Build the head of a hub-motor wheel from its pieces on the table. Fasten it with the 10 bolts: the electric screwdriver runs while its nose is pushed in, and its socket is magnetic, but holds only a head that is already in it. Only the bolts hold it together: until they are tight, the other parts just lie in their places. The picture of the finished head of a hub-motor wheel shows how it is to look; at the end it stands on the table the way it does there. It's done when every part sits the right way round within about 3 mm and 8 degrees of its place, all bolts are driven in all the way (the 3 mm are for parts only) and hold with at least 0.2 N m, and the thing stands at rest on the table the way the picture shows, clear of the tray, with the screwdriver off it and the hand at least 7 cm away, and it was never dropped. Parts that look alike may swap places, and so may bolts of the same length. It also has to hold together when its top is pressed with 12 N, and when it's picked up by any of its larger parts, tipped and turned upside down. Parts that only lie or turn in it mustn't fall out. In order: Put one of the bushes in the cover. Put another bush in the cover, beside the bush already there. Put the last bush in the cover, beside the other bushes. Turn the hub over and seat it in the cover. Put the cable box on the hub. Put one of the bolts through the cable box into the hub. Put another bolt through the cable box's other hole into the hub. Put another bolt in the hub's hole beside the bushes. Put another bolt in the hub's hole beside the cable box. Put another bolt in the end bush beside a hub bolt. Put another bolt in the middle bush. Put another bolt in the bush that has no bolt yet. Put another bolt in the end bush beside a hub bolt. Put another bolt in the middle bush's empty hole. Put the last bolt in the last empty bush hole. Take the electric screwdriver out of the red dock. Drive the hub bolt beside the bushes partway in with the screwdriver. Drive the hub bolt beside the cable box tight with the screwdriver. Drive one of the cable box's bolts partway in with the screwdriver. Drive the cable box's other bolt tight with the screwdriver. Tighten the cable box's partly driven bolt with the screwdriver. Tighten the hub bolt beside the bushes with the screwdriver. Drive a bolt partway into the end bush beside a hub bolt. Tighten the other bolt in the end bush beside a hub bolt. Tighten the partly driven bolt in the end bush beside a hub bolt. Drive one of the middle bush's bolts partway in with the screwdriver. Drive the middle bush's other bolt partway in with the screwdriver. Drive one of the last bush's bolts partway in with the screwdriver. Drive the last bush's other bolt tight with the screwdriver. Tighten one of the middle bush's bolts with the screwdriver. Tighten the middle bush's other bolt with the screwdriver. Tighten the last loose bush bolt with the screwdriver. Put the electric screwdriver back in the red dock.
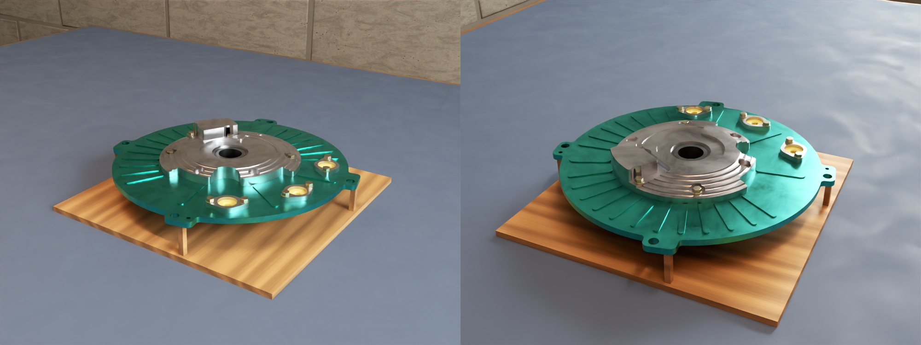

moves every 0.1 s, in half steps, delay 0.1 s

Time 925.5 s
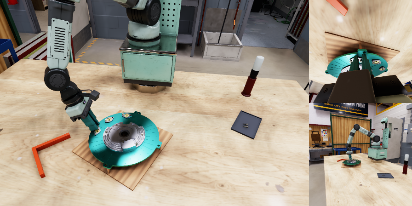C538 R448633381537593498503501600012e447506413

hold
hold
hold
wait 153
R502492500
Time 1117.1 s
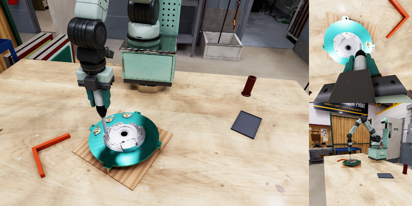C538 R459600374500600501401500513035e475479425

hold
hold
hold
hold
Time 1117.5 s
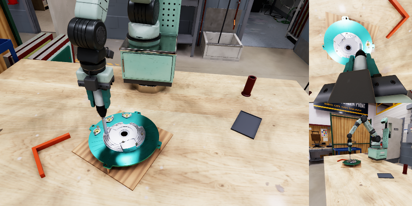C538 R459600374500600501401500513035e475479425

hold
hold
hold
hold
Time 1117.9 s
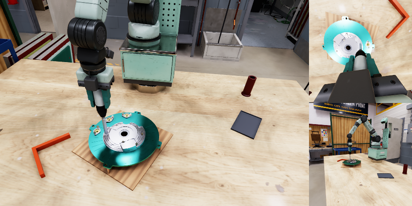C538 R459600374500600501401500513035e474479425

hold
hold
hold
hold
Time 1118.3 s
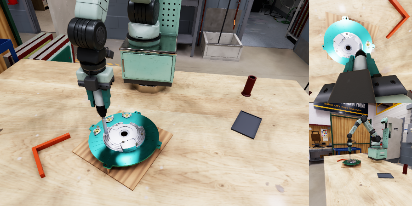C538 R459600374500600501401500513035e474479425

hold
hold
hold
hold
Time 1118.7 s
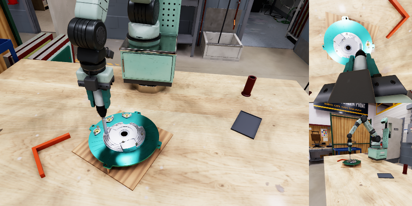C538 R459600374500600501401500513035e474479425

hold
hold
hold
hold
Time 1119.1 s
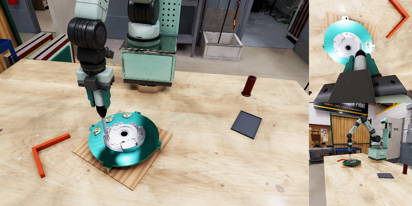C538 R459600374500600501401500513035e474479425

hold
hold
hold
hold
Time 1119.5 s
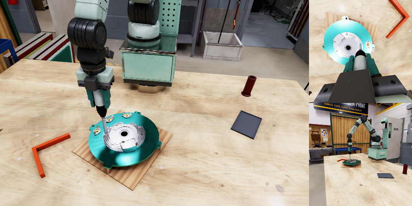C538 R459600374500600501401500513035e474479425

hold
hold
hold
hold
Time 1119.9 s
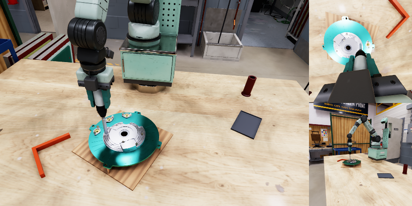C538 R459600374500600501401500513035e474479425

hold
hold
hold
hold
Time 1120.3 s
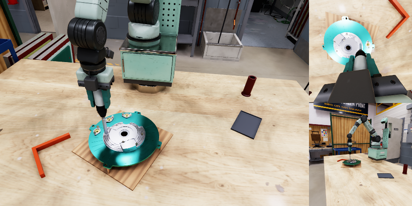C538 R459600374500600501401500513035e474479425

hold
hold
hold
hold
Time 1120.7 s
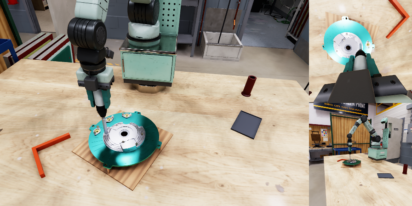C538 R459600374500600501401500513035e474479425

hold
hold
hold
hold
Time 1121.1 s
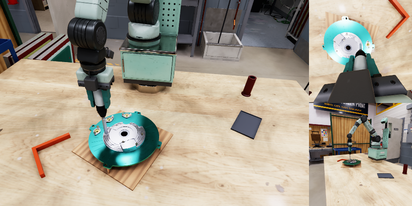C538 R459600374500600501401500513035e474479425

hold
hold
hold
hold
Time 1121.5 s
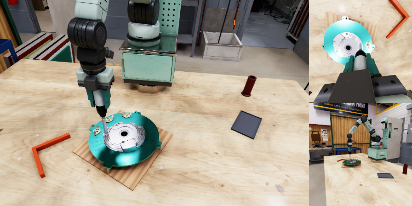C538 R459600374500600501401500513035e474479425

hold
hold
hold
hold
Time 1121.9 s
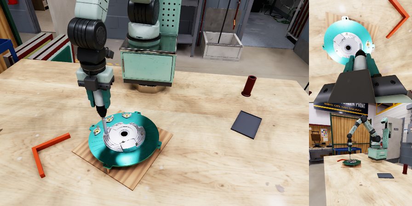C538 R459600374500600501401500513035e474479425

hold
hold
hold
hold
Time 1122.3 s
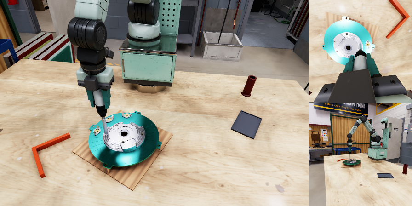C538 R459600374501600501401500513035e474479425

hold
hold
hold
hold
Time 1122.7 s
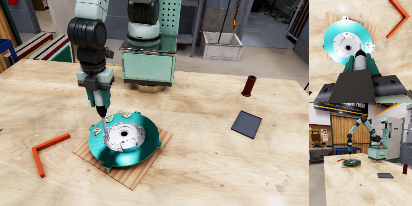C538 R459600374500600501401500513035e474479425

hold
hold
hold
hold
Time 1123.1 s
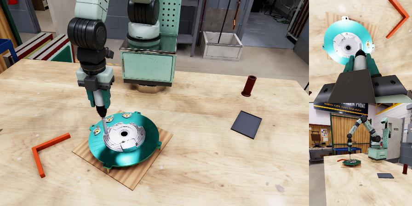C538 R459600374500600501401500513035e474479425

hold
hold
hold
hold
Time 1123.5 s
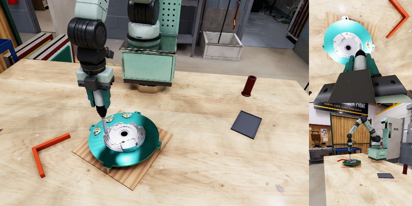C538 R459600374500600501401500513035e474479425

hold
hold
hold
hold
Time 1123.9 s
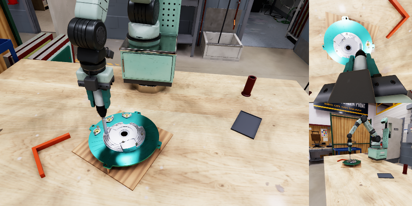C538 R459600374500600501401500513035e474479425

hold
hold
hold
hold
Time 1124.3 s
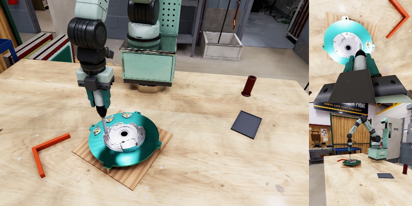C538 R459600374500600501401500513035e474479425

hold
hold
hold
hold
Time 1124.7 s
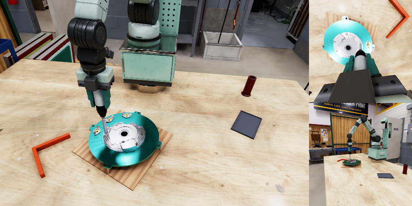C538 R459600374500600501401500513035e474479425

hold
hold
hold
hold
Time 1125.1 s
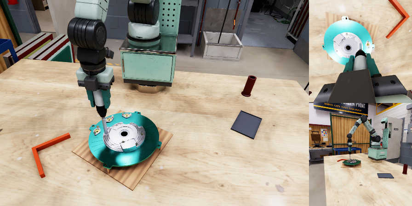C538 R459600374501600501401500513035e474479425

hold
hold
hold
hold
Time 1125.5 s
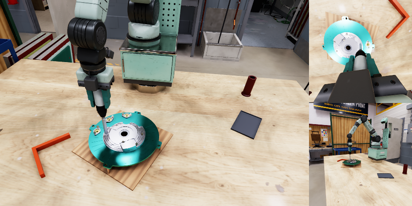C538 R459600374500600501401500513035e474479425

hold
hold
hold
hold
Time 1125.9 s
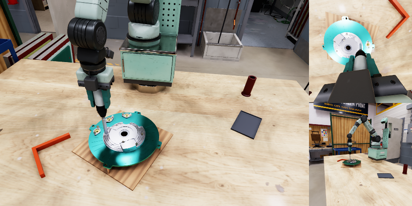C538 R459600374500600501401500513035e474479425

hold
hold
hold
R498496500
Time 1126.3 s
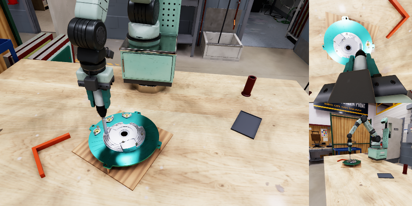C538 R459600374500600501401500513035e474479425

R500486500
R500474500
R510462499
R534468498
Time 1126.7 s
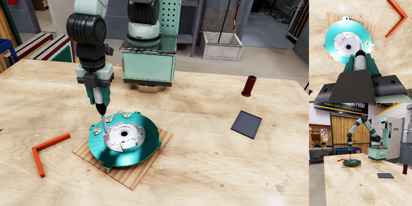C538 R459596374500600501401500513035e475478427

R558480499
R566490500
R570494500
R570496500
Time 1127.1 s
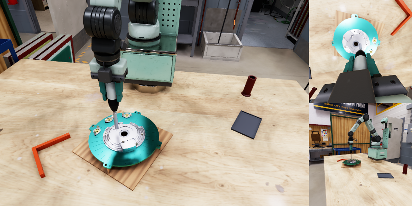C538 R472593374500600501401500513035e481475430

R566498500
R560498498
R552500497
R546502497
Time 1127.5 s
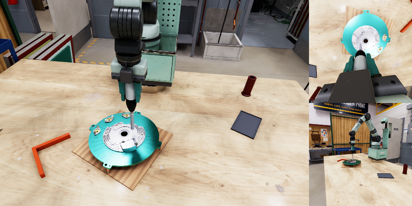C538 R486592374500600501401500513035e488474430

R536506500
R520510499
R510514499
R504512500
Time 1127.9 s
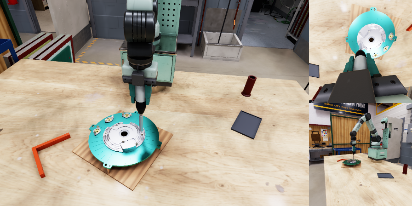C538 R492595373500600501401500513035e491475429

R500508500
hold
R500500500
hold
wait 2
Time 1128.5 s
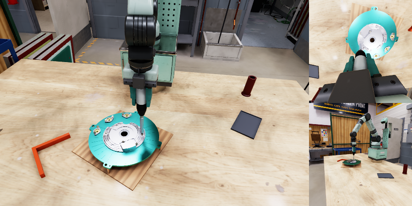C538 R492596373500600501401500513035e491476427

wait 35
R500502500
R502506500
R502506502
R502506502
R500506500
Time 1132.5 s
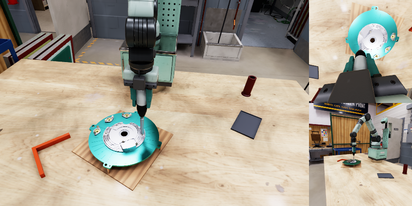C538 R493598373500600501401500513035e492477426

R500506502
hold
R498506504
hold
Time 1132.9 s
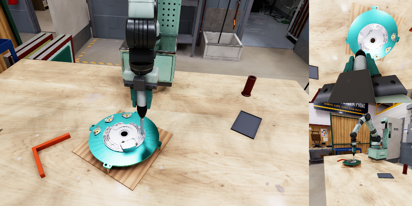C538 R493598373500600500401500513035e492477426

R496504502
R498504500
R498506498
R500506498
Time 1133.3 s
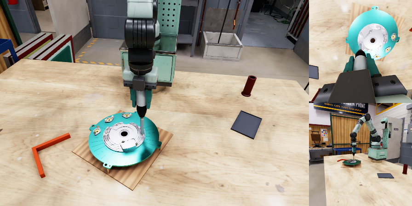C538 R492598373501600500401501513035e491477426

R500502498
R502504500
hold
R500506502
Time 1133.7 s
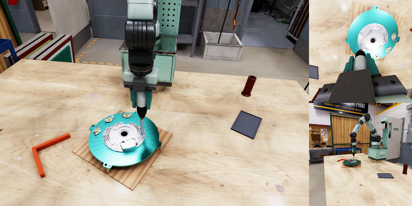C538 R493599373500600501401500513035e491478425

hold
hold
hold
R498504500
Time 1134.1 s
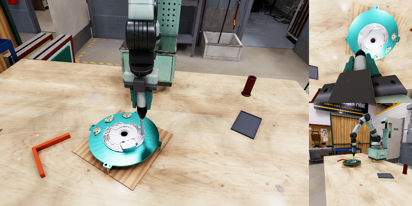C538 R493599373500600501401500513035e492478425

hold
hold
hold
hold
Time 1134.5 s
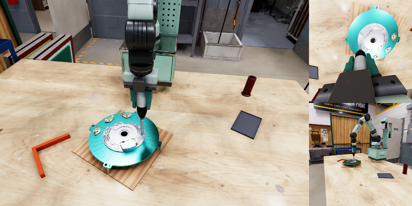C538 R493599373501600501401500513035e491478425

hold
hold
hold
hold
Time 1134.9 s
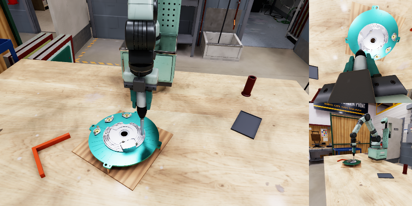C538 R493599373501600501401500513035e491478425

hold
hold
R500506502
hold
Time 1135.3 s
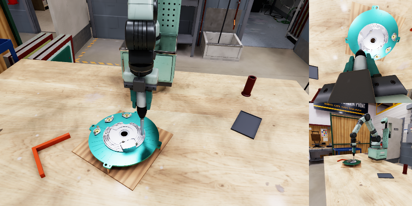C538 R493599373501600501401500513035e491478425

hold
hold
R500506500
hold
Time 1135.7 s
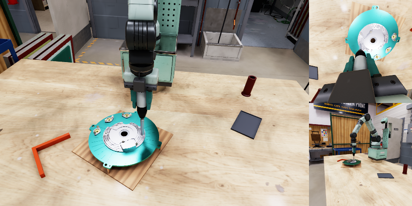C538 R493599373500600500401500513035e491478425

hold
R498506502
hold
hold
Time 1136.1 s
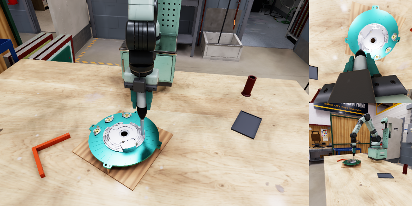C538 R493600373500600501401500513035e491478425

hold
hold
hold
hold
